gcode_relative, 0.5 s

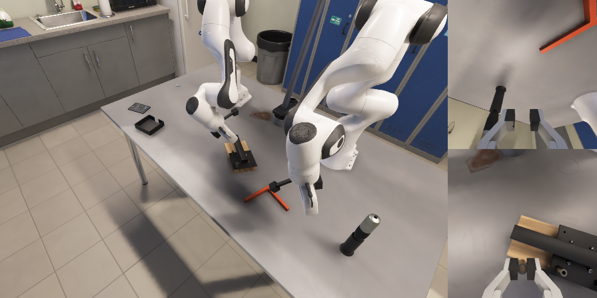R 389 -49 109, -62 13 -77, 22 98 -1, 11. L 501 420 189, -19 19 -96, -71 -71 0, 19. Camera 1023 556 841, -51 -51 -69, -72 69 2

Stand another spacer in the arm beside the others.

T1 G91 G1 X-12.7 Y90.1 Z-19.9 A0.2 B0.1 C1.0 S0.0
T2 G91 G1 X-0.1 Y0.1 Z0.0
